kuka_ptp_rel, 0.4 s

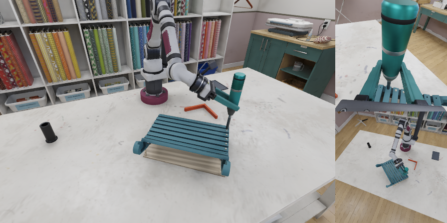R joints 9 35 102 70 63 32, 522 118 220, 49 74 -46, 84 -55 0, 38. Camera 926 -336 564, -75 35 -56, 42 91 0

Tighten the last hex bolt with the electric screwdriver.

GRIP(0.0)
